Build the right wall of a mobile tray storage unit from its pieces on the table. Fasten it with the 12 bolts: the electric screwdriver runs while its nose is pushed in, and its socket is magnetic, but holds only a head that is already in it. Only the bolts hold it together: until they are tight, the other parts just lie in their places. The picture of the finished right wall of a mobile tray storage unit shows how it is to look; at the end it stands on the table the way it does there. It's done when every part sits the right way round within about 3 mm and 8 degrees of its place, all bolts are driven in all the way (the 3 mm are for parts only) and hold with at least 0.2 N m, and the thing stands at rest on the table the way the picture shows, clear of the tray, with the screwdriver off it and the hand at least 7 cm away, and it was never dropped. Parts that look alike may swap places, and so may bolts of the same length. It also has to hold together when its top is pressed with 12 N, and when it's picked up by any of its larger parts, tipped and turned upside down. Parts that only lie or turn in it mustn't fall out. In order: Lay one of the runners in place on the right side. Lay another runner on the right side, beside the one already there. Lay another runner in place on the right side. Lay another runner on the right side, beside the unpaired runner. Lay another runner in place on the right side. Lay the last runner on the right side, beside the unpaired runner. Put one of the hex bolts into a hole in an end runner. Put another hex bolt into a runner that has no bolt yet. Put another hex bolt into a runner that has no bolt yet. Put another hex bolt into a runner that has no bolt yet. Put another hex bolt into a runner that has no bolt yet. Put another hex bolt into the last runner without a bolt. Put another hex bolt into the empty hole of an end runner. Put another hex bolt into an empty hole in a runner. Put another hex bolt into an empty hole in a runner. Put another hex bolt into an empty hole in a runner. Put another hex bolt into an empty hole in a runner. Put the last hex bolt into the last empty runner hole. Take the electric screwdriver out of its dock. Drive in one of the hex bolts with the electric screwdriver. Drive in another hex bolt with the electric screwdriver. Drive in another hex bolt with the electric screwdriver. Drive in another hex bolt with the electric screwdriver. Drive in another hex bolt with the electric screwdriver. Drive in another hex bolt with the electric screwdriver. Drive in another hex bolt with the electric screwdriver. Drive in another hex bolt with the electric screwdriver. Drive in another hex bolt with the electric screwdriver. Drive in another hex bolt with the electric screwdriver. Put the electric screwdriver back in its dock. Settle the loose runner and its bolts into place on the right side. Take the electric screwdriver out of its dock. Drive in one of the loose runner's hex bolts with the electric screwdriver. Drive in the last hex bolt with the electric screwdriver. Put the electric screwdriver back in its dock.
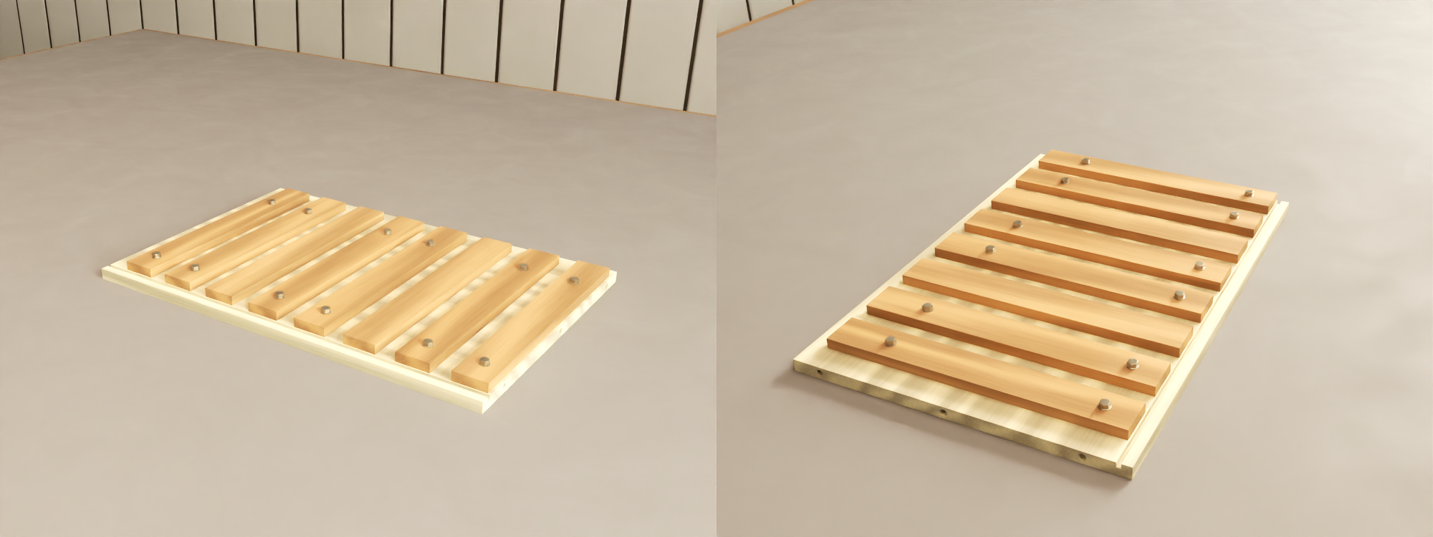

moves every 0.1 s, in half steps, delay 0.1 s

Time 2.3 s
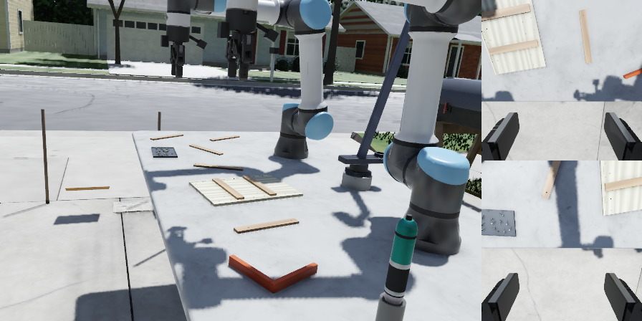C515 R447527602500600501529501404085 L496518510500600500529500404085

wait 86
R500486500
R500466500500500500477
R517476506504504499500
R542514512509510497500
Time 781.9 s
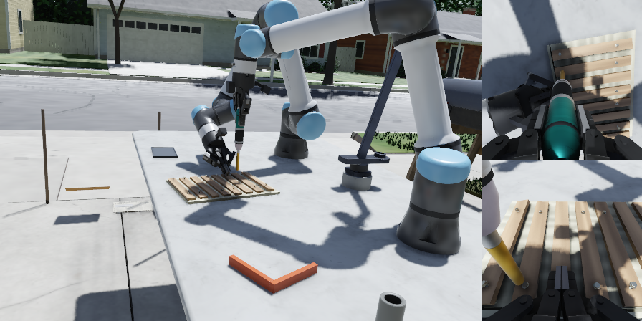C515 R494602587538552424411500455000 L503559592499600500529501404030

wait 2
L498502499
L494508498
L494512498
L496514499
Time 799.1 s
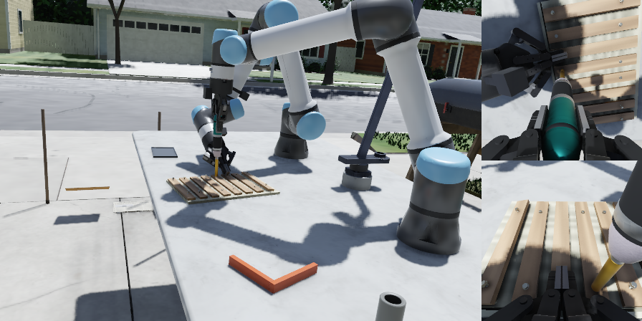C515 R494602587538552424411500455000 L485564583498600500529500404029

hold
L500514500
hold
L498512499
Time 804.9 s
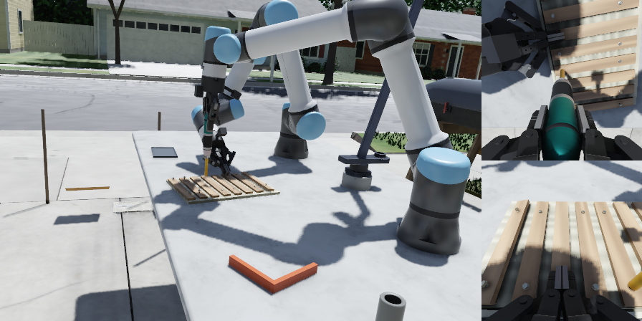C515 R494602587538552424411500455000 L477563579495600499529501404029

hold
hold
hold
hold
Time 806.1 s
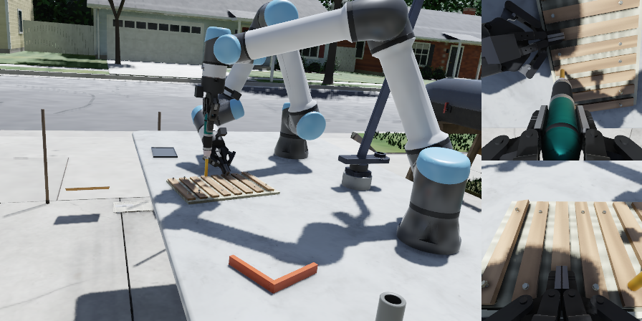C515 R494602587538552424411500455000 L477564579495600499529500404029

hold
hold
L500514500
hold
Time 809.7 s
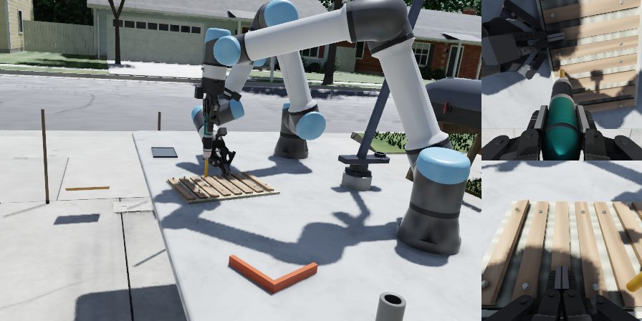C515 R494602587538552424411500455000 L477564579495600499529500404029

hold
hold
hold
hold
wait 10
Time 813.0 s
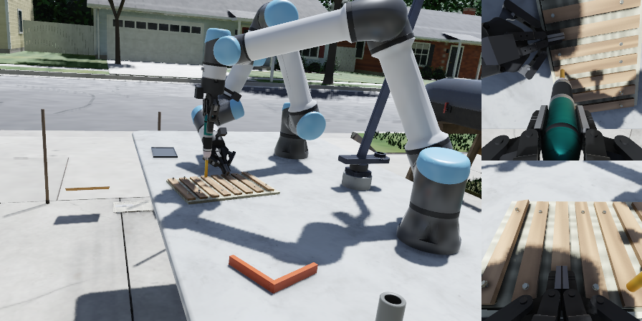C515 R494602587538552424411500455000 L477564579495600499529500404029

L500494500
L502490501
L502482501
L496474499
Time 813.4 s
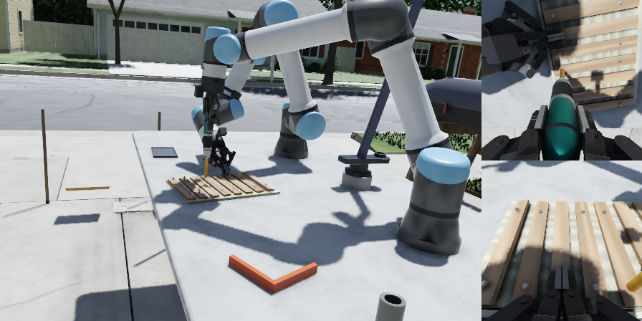C515 R494602587538552424411500455000 L477563579495600499529500404029

L485476493
L473488485
L455494477
L444498471
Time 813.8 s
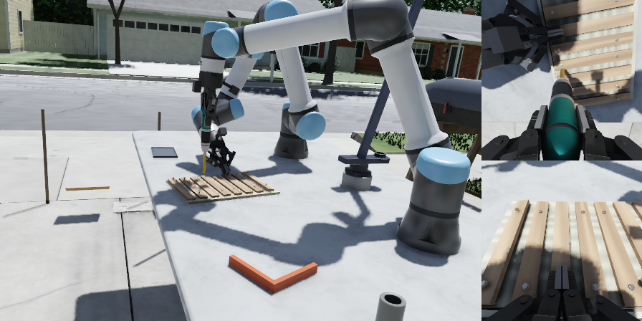C515 R494602587538552424411500455000 L474559577495600499529501404029

L445502474501500498500
L456500480
L468500483
L478498491
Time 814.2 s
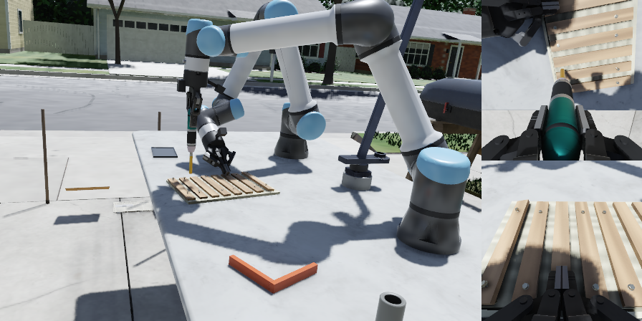C515 R494602587538552424411500455000 L463559572497600499529500404029

L487500496
L493498496
L497500497
hold
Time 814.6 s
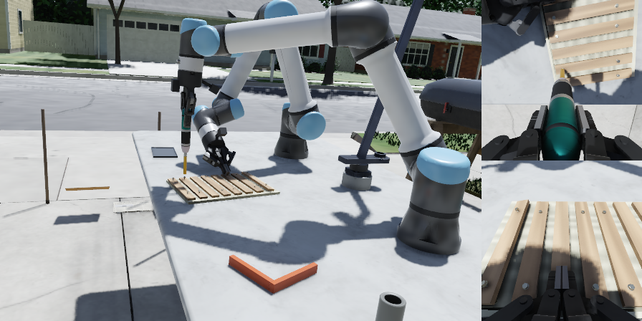C515 R494602587538552424411500455000 L460559570496600499529501404029

hold
hold
hold
hold
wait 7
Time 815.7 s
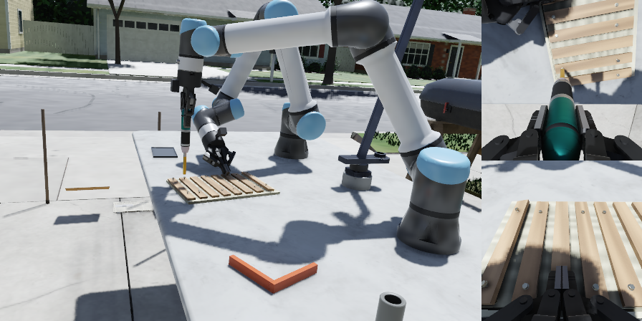C515 R494602587538552424411500455000 L460559570496600499529501404029

hold
hold
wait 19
L500500500
L502506501
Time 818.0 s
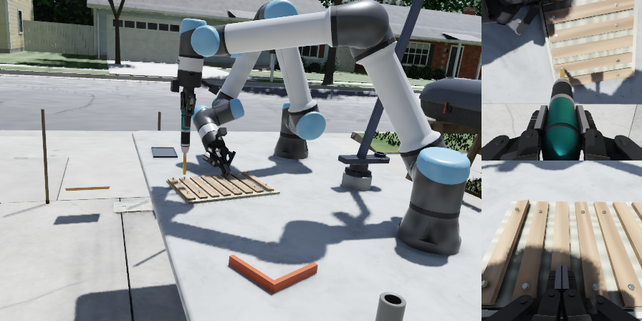C515 R494602587538552424411500455000 L460559570496600499529501404029

L503510499
L503510499
L500508500
L500512500
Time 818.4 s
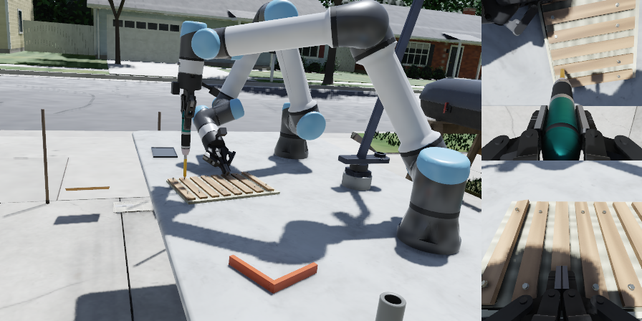C515 R494602587538552424411500455000 L460561570496600499529501404029

L500516500
L500512500
L500512500
L502514501
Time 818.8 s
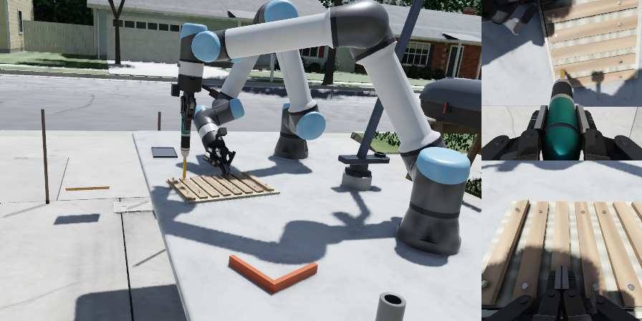C515 R494602587538552424411500455000 L460563570496600500529501404029

L503514499
hold
L500514500
hold
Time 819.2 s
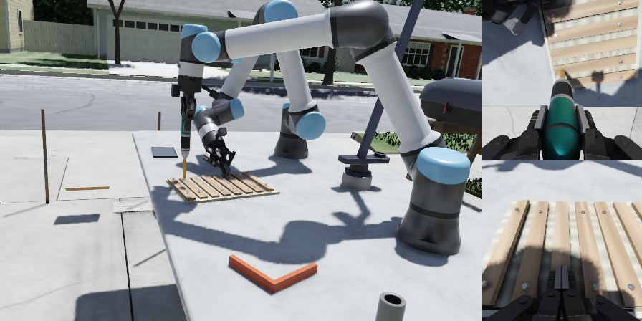C515 R494602587538552424411500455000 L460563570496600500529501404029

hold
L503516499
hold
L500514500
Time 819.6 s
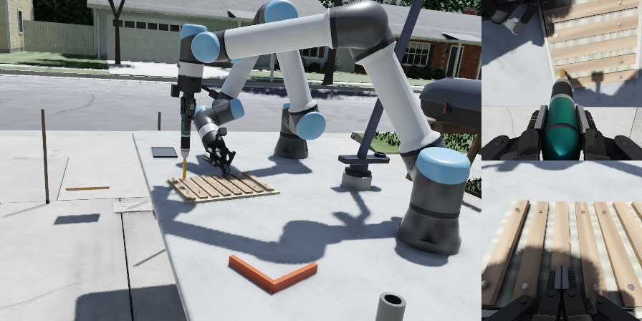C515 R494602587538552424411500455000 L460563570496600500529501404029

L499514502
hold
L502516501
hold
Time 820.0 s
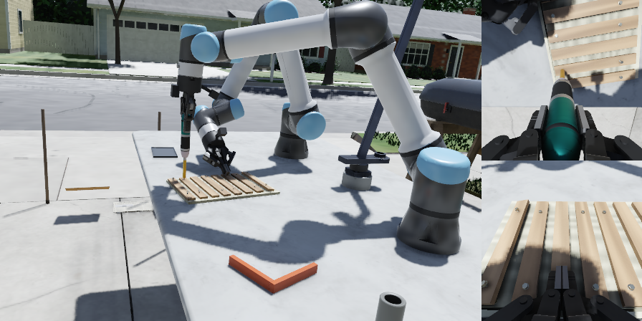C515 R494602587538552424411500455000 L460563570496600499529500404029

hold
hold
hold
hold
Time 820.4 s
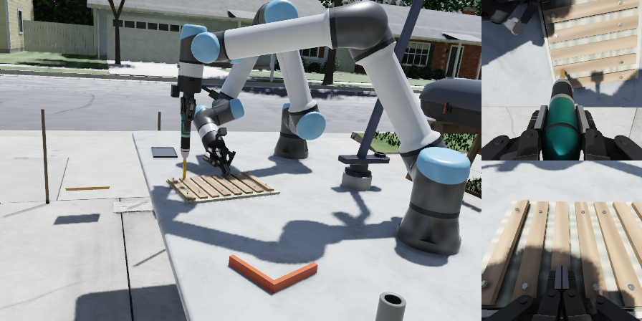C515 R494602587538552424411500455000 L460564570496600499529500404029

hold
hold
hold
hold
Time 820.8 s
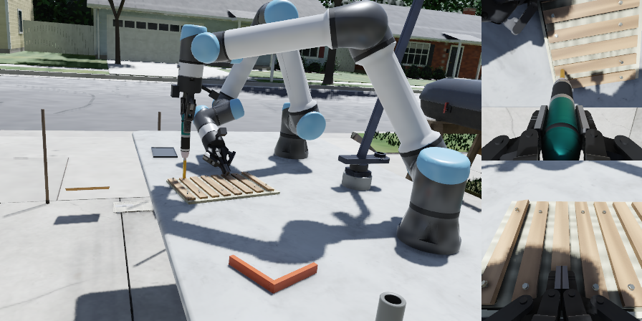C515 R494602587538552424411500455000 L460564570496600499529500404029

hold
L502516501
hold
hold
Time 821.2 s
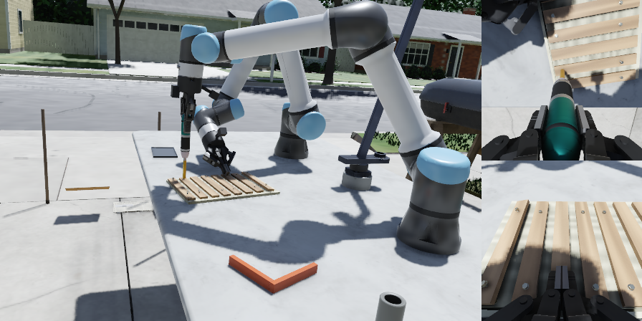C515 R494602587538552424411500455000 L460564570496600499529500404029

L500514500
hold
hold
L502514501
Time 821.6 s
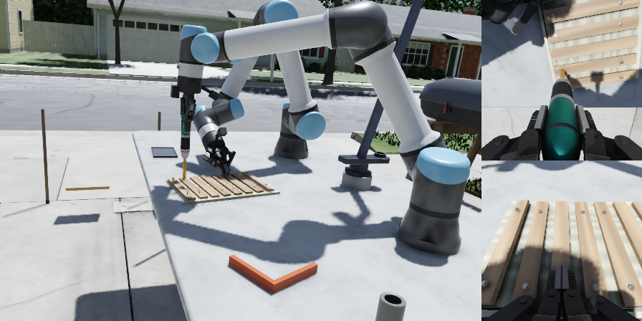C515 R494602587538552424411500455000 L460564570496600499529500404029

L502516501
hold
hold
hold
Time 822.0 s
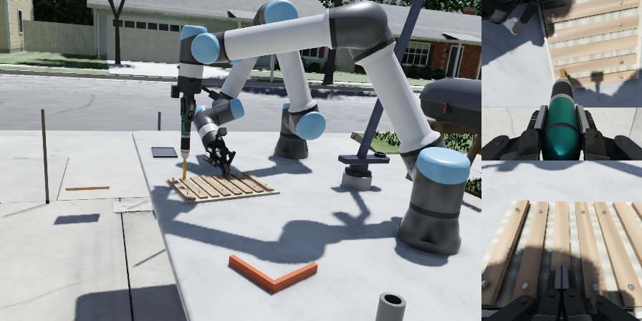C515 R494602587538552424411500455000 L460564570496600499529500404029

hold
hold
hold
hold
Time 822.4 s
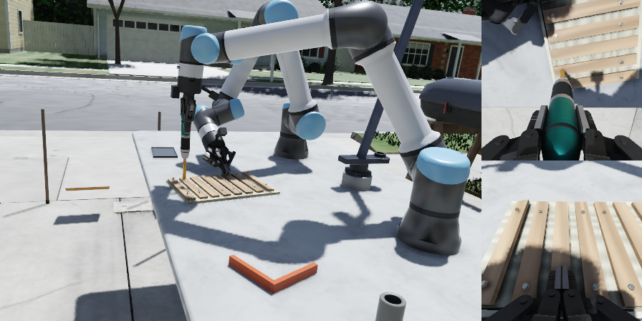C515 R494602587538552424411500455000 L460564570496600499529500404029

hold
hold
hold
hold
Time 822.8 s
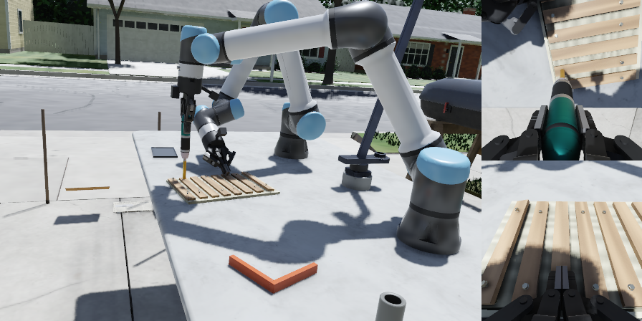C515 R494602587538552424411500455000 L460564570496600499529500404029

L500516500
hold
hold
L502514501
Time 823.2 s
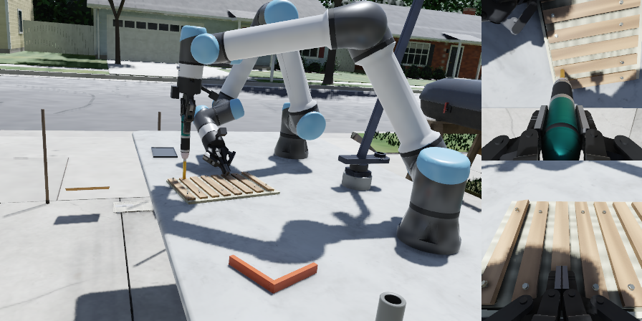C515 R494602587538552424411500455000 L460564570496600499529500404029

hold
hold
hold
hold
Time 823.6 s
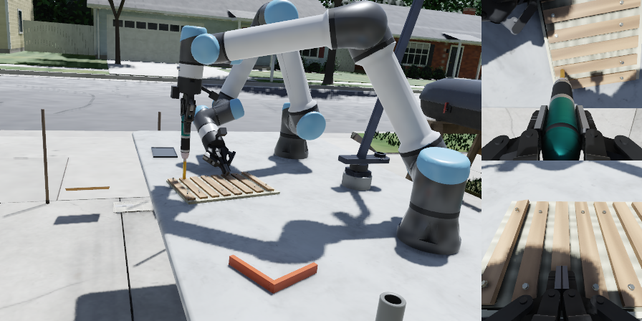C515 R494602587538552424411500455000 L460564570496600499529500404029

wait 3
L502508501
L502502501
L500494500
L500490500
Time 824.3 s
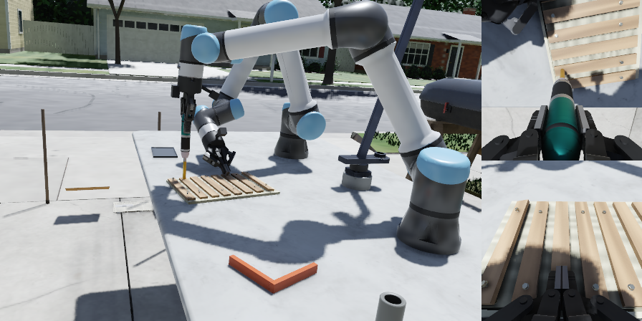C515 R494602587538552424411500455000 L460564570496600499529500404029

L500484500
L501476498
L491478495
L480484489
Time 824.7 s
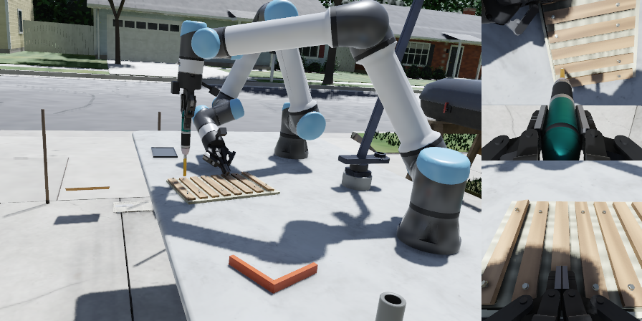C515 R494602587538552424411500455000 L460560570496600499528501404029

L471494486
L469500486
L474502490
L482500492
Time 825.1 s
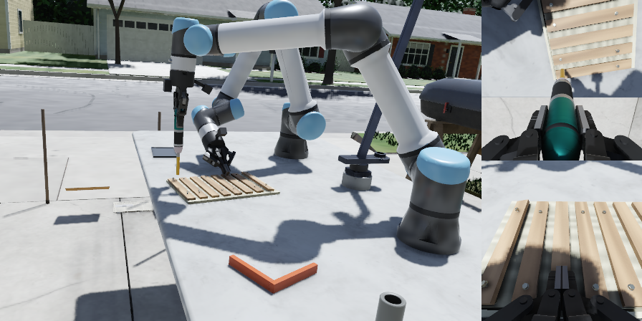C515 R494602587538552424411500455000 L454559567496600500529501404029

L489500494
L493498496
hold
hold
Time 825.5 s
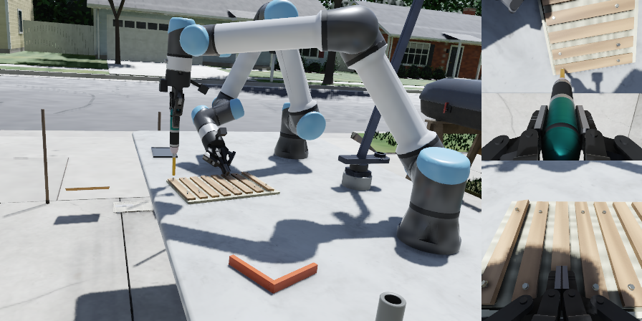C515 R494602587538552424411500455000 L451560566496600499529501404029

hold
hold
hold
hold
L500498500
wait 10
L500500500
L500504500
L501510498
L501514498
L500514500
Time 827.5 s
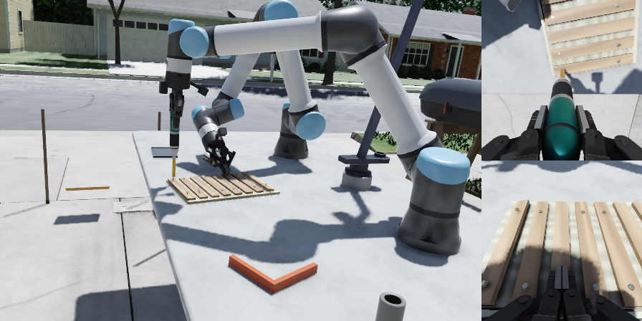C515 R494602587538552424411500455000 L452561566496600499529500404029

L500514500
L500516500
L500514500
hold
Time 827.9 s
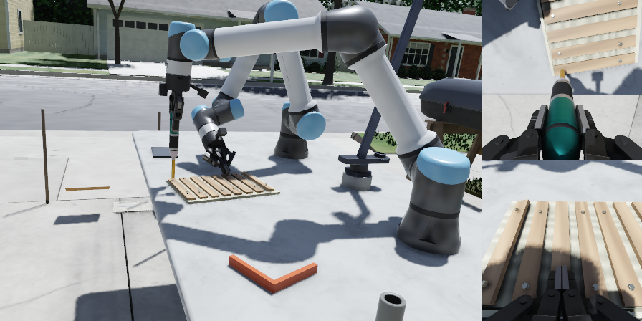C515 R494602587538552424411500455000 L451562566496600499529501404029

L500514500
L502514501
hold
L500512500
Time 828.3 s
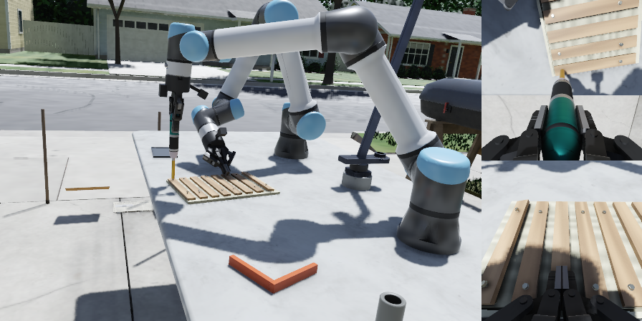C515 R494602587538552424411500455000 L451563566496600499529501404029

L500514500
hold
L502514501
hold
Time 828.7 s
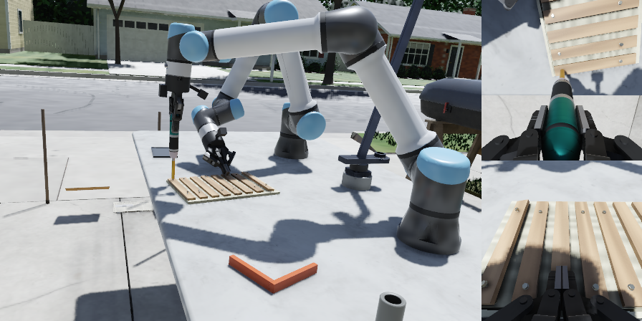C515 R494602587538552424411500455000 L451563566496600499529501404029

L500516500
hold
hold
L499514502
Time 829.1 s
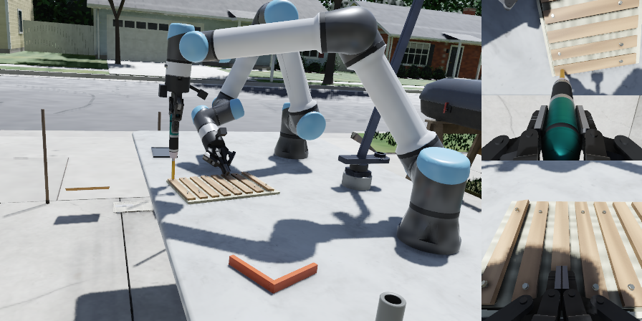C515 R494602587538552424411500455000 L451563566496600499529501404029

hold
L500516500
hold
hold
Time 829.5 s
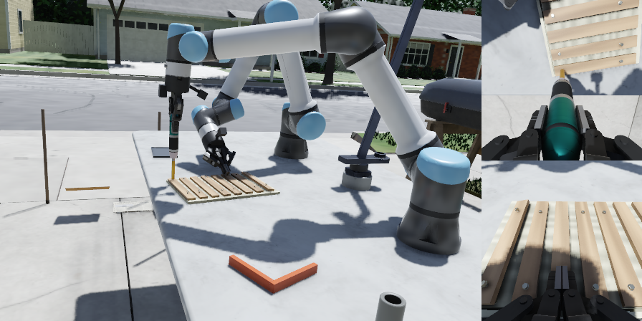C515 R494602587538552424411500455000 L451564566496600499529500404029

hold
hold
hold
hold
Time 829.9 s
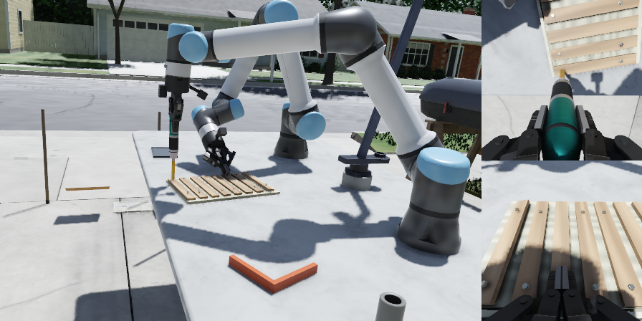C515 R494602587538552424411500455000 L451564566496600499529500404029

hold
hold
hold
hold
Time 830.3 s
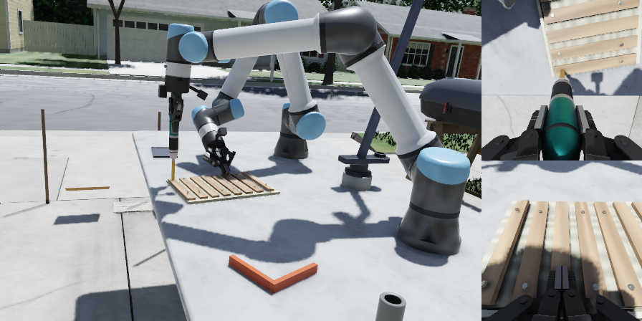C515 R494602587538552424411500455000 L451564566496600499529500404029

hold
L500514500
L500516500
hold
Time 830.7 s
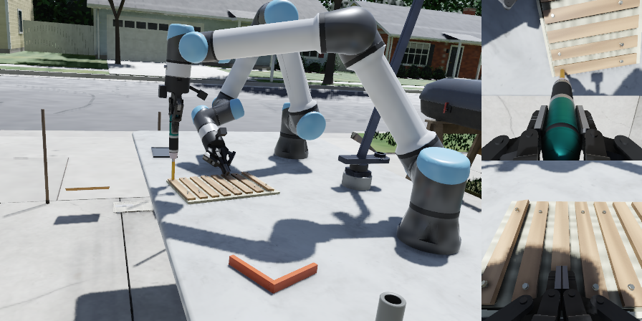C515 R494602587538552424411500455000 L451564566496600499529500404029

hold
L500514500
hold
hold
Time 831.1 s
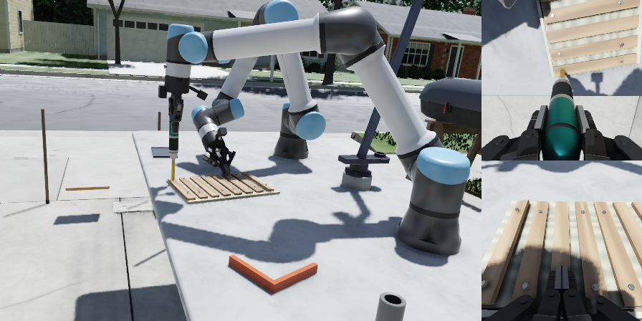C515 R494602587538552424411500455000 L451564566496600499529500404029

hold
L500514500
hold
hold
